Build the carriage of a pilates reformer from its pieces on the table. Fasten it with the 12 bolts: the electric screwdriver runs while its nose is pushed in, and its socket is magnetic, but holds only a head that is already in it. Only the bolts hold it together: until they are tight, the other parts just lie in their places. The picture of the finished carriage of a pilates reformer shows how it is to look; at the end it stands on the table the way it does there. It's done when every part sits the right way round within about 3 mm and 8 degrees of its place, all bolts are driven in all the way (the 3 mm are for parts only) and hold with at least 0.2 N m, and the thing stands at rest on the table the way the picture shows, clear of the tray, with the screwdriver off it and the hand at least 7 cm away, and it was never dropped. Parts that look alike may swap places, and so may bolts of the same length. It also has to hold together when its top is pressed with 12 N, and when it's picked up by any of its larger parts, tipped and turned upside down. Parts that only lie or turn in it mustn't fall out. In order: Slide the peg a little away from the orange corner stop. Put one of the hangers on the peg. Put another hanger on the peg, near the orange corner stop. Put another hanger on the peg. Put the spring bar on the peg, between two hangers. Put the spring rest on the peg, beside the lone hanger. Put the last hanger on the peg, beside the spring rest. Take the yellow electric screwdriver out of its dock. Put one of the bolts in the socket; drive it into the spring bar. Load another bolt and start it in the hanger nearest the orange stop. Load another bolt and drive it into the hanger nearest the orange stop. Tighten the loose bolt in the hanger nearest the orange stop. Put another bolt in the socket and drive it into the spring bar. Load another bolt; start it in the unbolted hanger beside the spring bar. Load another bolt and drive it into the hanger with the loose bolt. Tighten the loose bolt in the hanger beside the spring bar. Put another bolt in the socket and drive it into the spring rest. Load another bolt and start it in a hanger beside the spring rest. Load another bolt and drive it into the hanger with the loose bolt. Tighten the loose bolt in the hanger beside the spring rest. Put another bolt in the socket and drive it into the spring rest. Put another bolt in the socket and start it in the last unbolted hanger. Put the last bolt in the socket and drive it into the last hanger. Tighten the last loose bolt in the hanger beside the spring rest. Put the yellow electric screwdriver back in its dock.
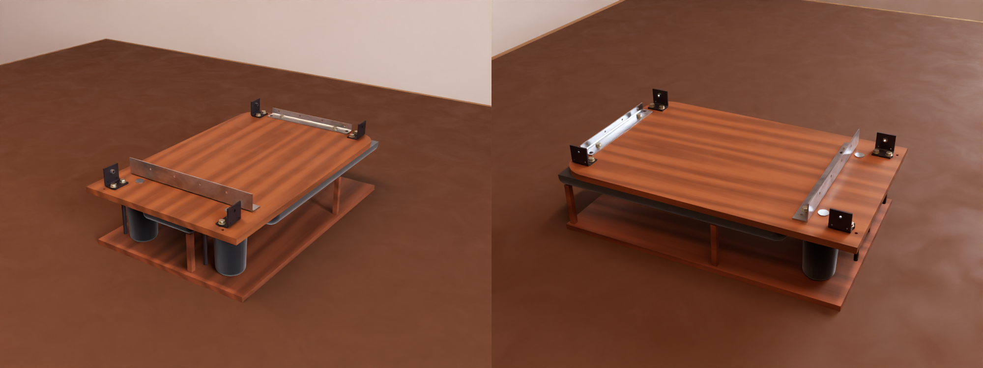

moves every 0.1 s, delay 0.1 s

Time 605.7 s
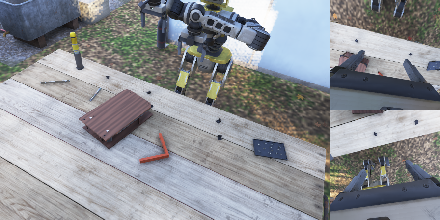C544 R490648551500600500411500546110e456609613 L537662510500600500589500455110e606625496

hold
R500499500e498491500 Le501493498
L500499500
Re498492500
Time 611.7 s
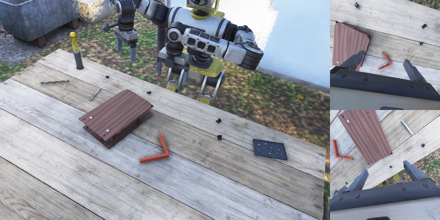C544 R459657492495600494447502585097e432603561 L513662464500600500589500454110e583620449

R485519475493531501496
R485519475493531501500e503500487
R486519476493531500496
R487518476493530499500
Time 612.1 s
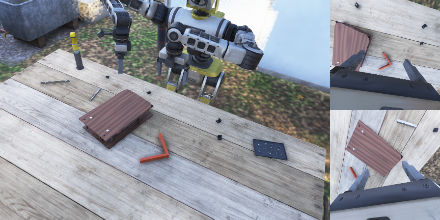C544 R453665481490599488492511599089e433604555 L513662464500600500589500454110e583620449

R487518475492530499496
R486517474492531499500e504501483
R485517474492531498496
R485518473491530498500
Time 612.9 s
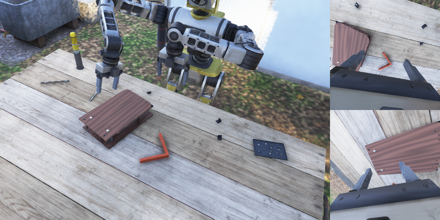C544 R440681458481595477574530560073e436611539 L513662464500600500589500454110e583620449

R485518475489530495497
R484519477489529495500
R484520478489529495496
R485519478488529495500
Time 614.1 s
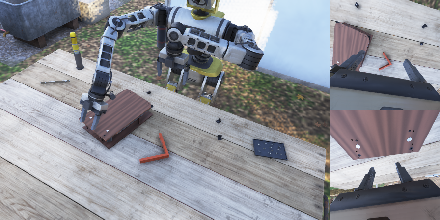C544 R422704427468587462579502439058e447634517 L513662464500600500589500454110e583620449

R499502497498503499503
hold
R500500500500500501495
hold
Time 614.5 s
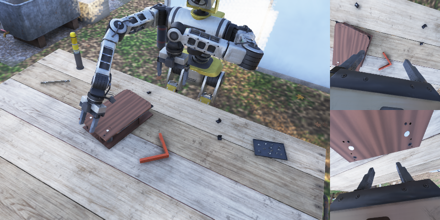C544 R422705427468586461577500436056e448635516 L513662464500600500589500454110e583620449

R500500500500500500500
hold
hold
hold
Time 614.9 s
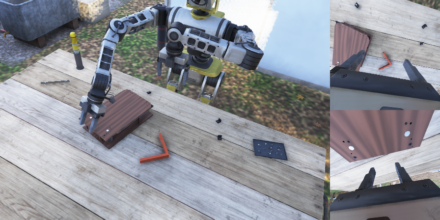C544 R422705427468586461577500436056e448635516 L513662464500600500589500454110e583620449

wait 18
R500501500
R499504500
R499508499
R500513499
R501515500
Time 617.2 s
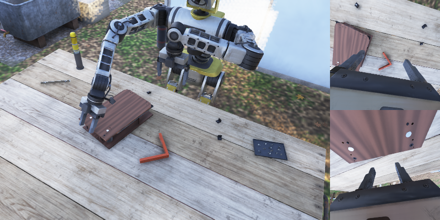C544 R422707426468586461577500436056e448636516 L513662464500600500589500454110e583620449

R501514501
R502510502
R503505503
R506502507
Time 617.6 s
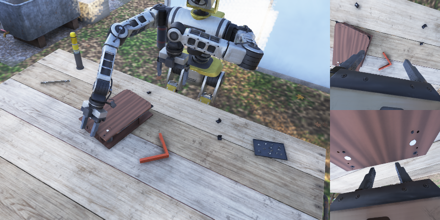C544 R423713427468586461577500436056e448639515 L513662464500600500589500454110e583620449

R510501512
R512501516e487491512
R517503520
R520504523e486495515
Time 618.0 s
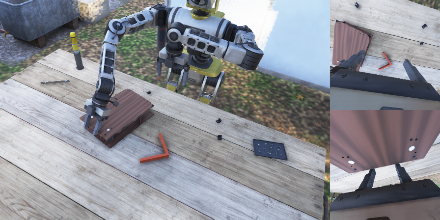C544 R426712431467585460577500436056e444634520 L513662464500600500589500454110e583620449

R522505524
R520507521
R517509518
R512509514
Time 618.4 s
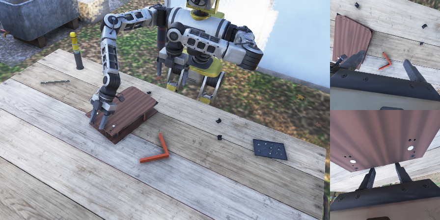C544 R432711438466585459577499436055e440632525 L513662464500600500589500454110e583620449

hold
R504508505
R503506503
R503502502
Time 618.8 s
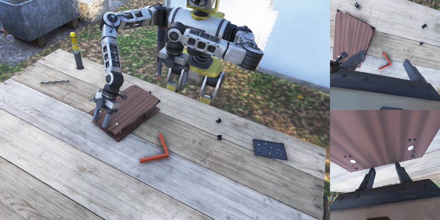C544 R433711440467585459577499436056e439631525 L513662464500600500589500454110e583620449

R502495501
R503487502
R503480503
R506481507
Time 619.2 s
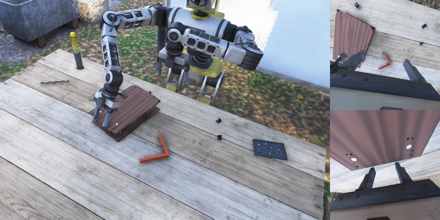C544 R434708440468586461577500436056e439630526 L513662464500600500589500454110e583620449

R509485513
R511488514
R509491512
R506494507
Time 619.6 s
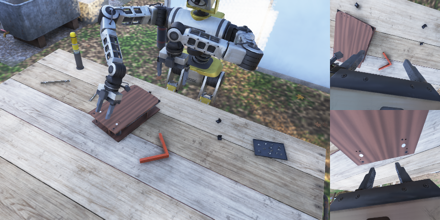C544 R438701445468586461577500436056e437624531 L513662464500600500589500454110e583620449

R503498503
R501500501
hold
hold
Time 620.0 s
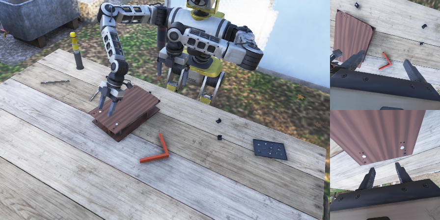C544 R439700447468586461577500436056e436623531 L513662464500600500589500454110e583620449

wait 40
R499500507501499500500
R497500517503498499500
R494500531505496499500
R493501544507494499500
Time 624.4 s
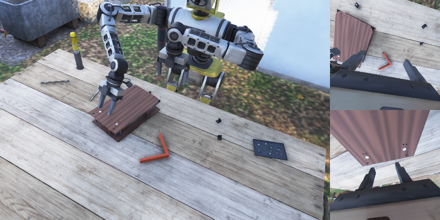C544 R438700452469588463579501438056e433622537 L513662464500600500589500454110e583620449

R493500552508493498500e480504545
R494498555507493498500
R494498555507493498500
R494498553508493497500e490508549
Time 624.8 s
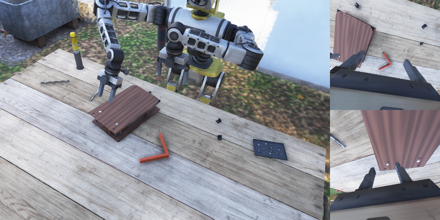C544 R435699474475592469584505447056e425624558 L513662464500600500589500454110e583620449

R493499552508493497500
R492500552508493497497
R492503552508493497507
R492508553507493497495
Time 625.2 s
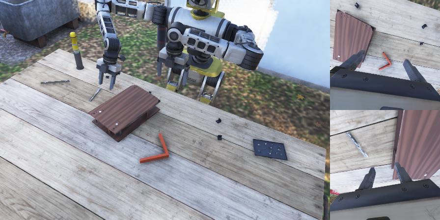C544 R432699497482596477590507457053e424629580 L513662464500600500589500454110e583620449

R492511552507493497500
R491513551507493497492
R491515550507493497500
R491517551506493497494
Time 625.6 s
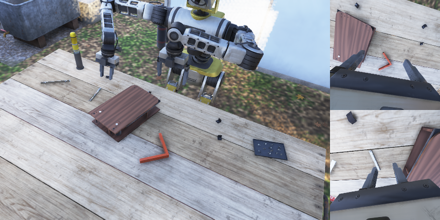C544 R428704520488598485594507468043e429638601 L513662464500600500589500454110e583620449

R493517550506493497500
R495516548506493496495
R494514548506493496500
R493513548506493496500
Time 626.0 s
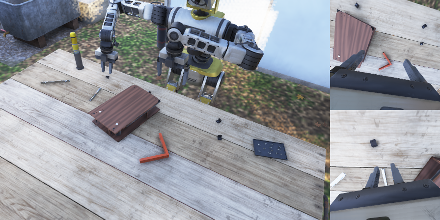C544 R425711542494600493598504479032e439645618 L513662464500600500589500454110e583620449

R494512542505494497500
R495510532504495498500
R497507520503497498500
R499503508502499499503
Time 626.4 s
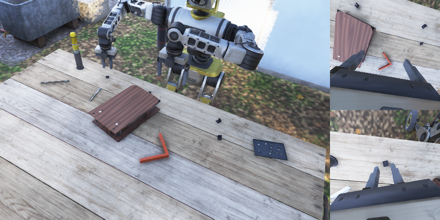C544 R422716557498600499599501487032e446646625 L513662464500600500589500454110e583620449

hold
R500500500500500500495
hold
hold
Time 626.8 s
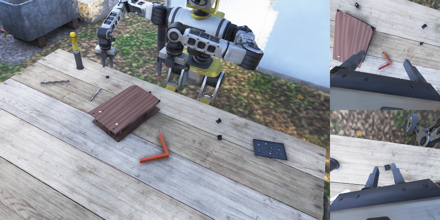C544 R422716559500600500599500488030e447646625 L513662464500600500589500454110e583620449

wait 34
R500500499
R499506492
R498513482500501500500
R497517476
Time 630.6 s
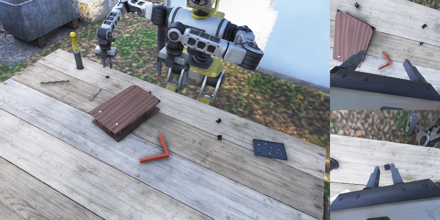C544 R422718557500600500599500487030e443645622 L513662464500600500589500454110e583620449

R497518474500501501500e474487471
R499513481
hold
hold
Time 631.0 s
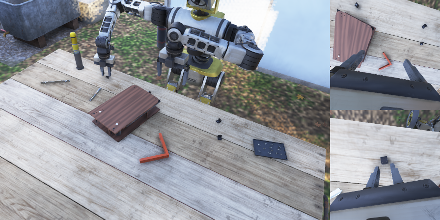C544 R421724548499600501599501486030e435642613 L513662464500600500589500454110e583620449

hold
hold
hold
R500500500
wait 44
R500501500
R501503501500500499500
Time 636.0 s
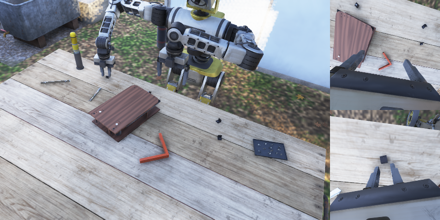C544 R421724548499600500599501486030e435642613 L513662464500600500589500454110e583620449

R501506501e498496498
R501507501
R500507501
R500506501
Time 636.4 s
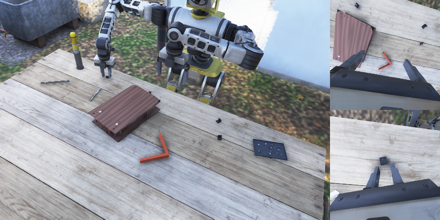C544 R421727548500600500599500486030e435641612 L513662464500600500589500454110e583620449

R500504500
R500503500
hold
R500501500
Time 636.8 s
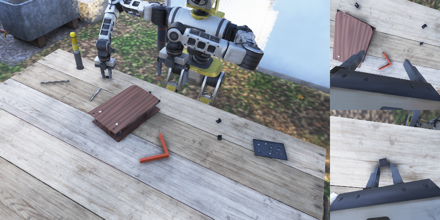C544 R421729548500600500599500486030e434640611 L513662464500600500589500454110e583620449

hold
hold
R500500500500500500484
hold
hold
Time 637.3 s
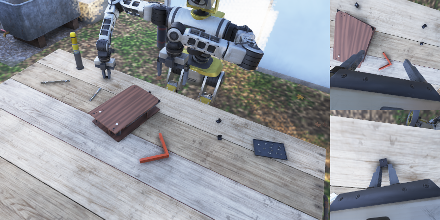C544 R421729548500600500599500486019e434640611 L513662464500600500589500454110e583620449

hold
R500500500499500500492
hold
R500499500
R500496500
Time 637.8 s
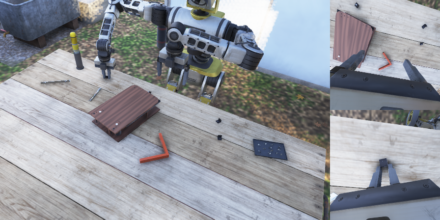C544 R421729548500600499599500486019e434641612 L513662464500600500589500454110e583620449

R500492500
R500488499
R500484499
R500483499
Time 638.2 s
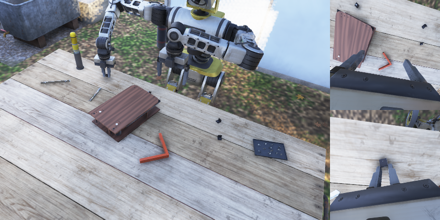C544 R421724548500600499599500486019e436641614 L513662464500600500589500454110e583620449

R500484500
R500487500
R500491500
hold
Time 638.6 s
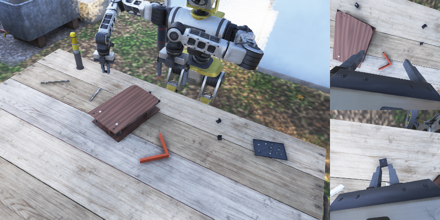C544 R421718548500600499599500486019e437641615 L513662464500600500589500454110e583620449

R499499500
hold
R500500500
hold
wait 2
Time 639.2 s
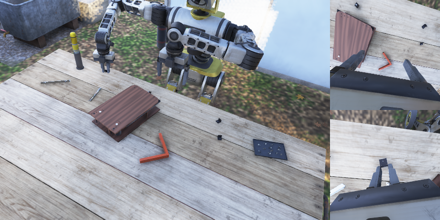C544 R421718548500600499599500486019e437641616 L513662464500600500589500454110e583620449

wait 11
R504498496499495500500 L501501499501495501500
R509495492498488499500 L501502497503488503493
R515493484497480499500 L502503495506481505500
R519492478495474500500 L502505494508475505495
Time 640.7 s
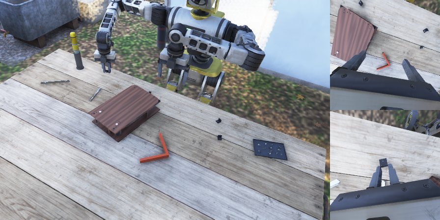C544 R425716544501600497600499504019e436640614 L514663463495600504595506470103e586622448

R522490475493471501500 L502505493510471505500
R523490475493470501500 L503504493511471505496
R523490476493470501500 L503504493511471504500
R522490477493470502500 L503504493512472503495
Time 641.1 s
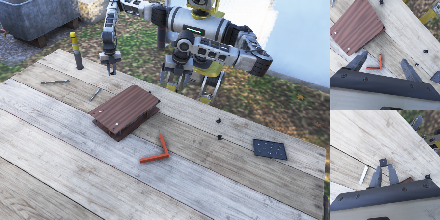C544 R435712534503599487588504547019e434640611 L515665460484597515598514515094e594626447

R521490477493470503500 L503504492513472502500
R521489476493470504500 L504504492514472502495
R522489477493470504500 L504504493515473501500
R522488477492471505500 L504504493516473500496e517506501
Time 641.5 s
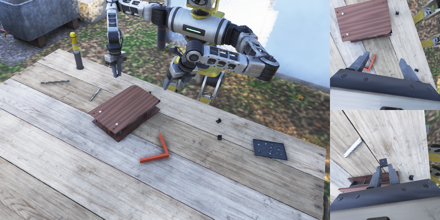C544 R445707524505598479558515580019e431639605 L516666456472592526582508557084e602631446

R522488476492471506500 L503504493517473499500
R522488476492471506500 L503503493517474498495
R522488476492471507500 L502503493518475498500
R523489478491471507500e492493480 L502504493518476497496
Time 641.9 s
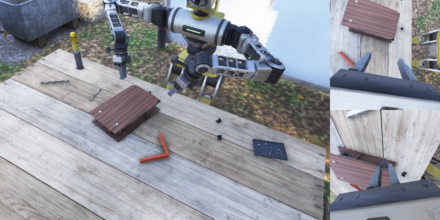C544 R455702513507595470515529594019e427638597 L517668453461585537553488584075e609634447

R523490477491472508500 L503504492519476496500
R522491476491472509500 L504504493520477495495
R521491475491472510500 L504504492521478495500
R520490475491473510500e494492473 L504503492522478494495
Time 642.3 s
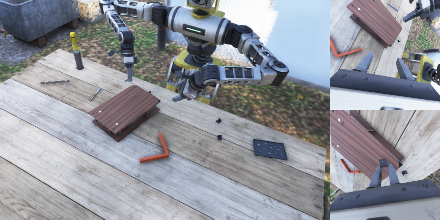C544 R465697503509591460470541586019e424636587 L519670450452575546520458589066e613637448

R520489476491473511500 L505503492522479493500e509508502
R521488476491473512500e497492473 L504504492522480493496
R522488477491474512500 L504504492523481492500e506510502
R522487476490474513500e499489470 L504501492524482492495
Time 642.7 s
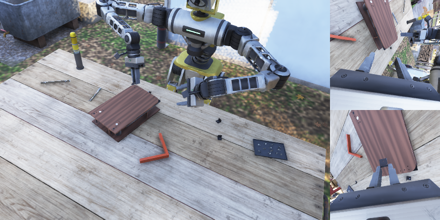C544 R473693494511588453436542564019e423634577 L521671447445565553492433574057e616641449

R523490476490474513500 L504503493524483492500
R522492476490474513500 L503505492525484491495
R523489475490475514500 L503502491525485490500
R524488475490476515500 L503503492526486490496
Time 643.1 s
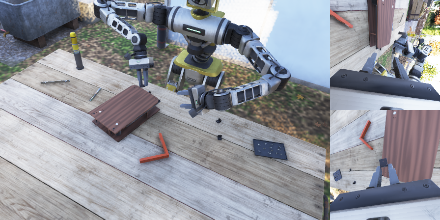C544 R484688482514582445408531522019e424629560 L523672443437549560464413533047e618643449

R523487476489476516500e508487468 L503503492526487490500
R522488476489476516500 L504504492526488489495
R521488477489476517500 L505503492527489489500
R521489478489477517500 L505503492527490488495
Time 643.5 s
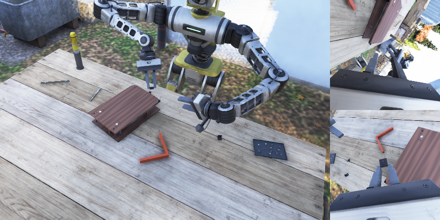C544 R494682471516576437402507483019e428624547 L525674439432534565448416489038e617647450

R521489478489478518500 L504501493527492488500
R521488477489478518500 L503501495528493488496
R522488477489478519500 L501501496528494488500
R522489477489479519500e519484476 L499501498526495489500
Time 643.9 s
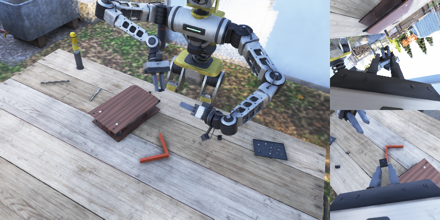C544 R504677461518570431416475453019e434619535 L526674437429518568438440450029e615650450

R521495475490482517500 L493503505518497492500
R518501472492486514500 L487505512
R512509474495491509500 L485504514
R507514479 L488503511e497499499
